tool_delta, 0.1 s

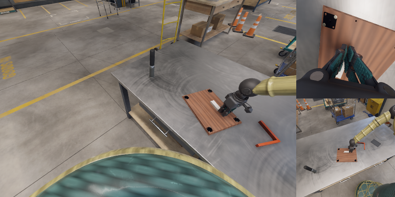R 467 626 415, -3 100 8, -95 0 -33, 6. Camera 662, 0 77 64, 100 0 0

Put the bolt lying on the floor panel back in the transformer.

R500500503500500500494
